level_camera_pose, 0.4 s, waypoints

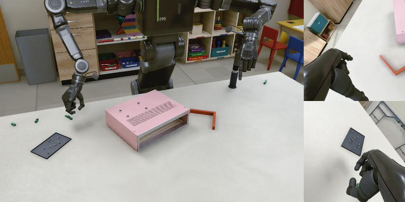R -361 732 1096, 9 99 -5, -55 1 -84, 10, tips 18 29 106, 18 65 107, 6 43 74, -10 40 66, -22 39 59. L 412 540 1142, 0 100 1, 29 -1 96, 72, tips 15 12 123, 15 -105 124, 7 -44 74, -10 -40 66, -21 -39 60. Base. Camera 792, 0 52 85, 100 0 0
R410683524509599495445501416010t500500500i500500500m500500500r500500500l500500500 L603635536500600501529499596072t500500500i500500500m500500500r500500500l500500500 B500500500

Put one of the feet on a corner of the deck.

R394692535500600499436500423010t500501500i500499501 L603635536499600501529499596072i500499500l500500501 B500501500
